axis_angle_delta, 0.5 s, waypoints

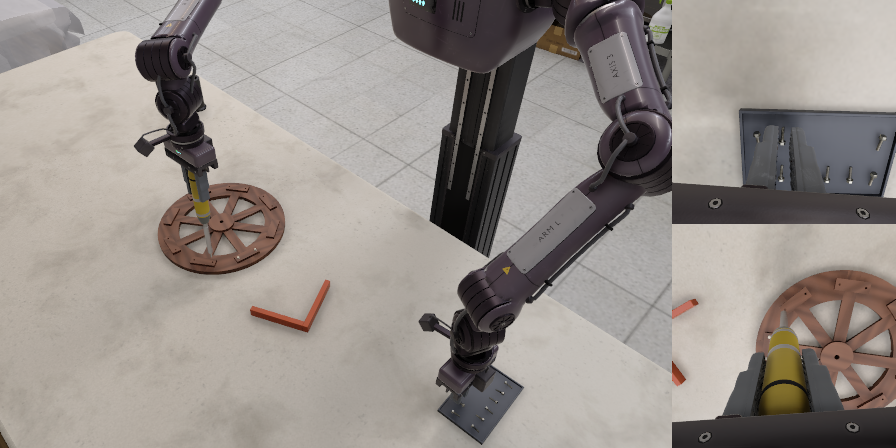R 548 -250 981, 6 5 -100, 4 -100 -5, 29. L 434 357 794, 0 0 -100, -100 1 0, 9. Base. Camera 950 569 1739, -50 -51 -70, -71 70 -1

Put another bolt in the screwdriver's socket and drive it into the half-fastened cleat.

right position: 0.3 0.1 -0.7; rotation: -0.71 0.71 -0.02 0.8; gripper: 0.0
left position: 0.1 -0.1 -0.6; rotation: -0.07 -0.04 1.00 0.5; gripper: 1.0
base: 0.0 0.0 0.0
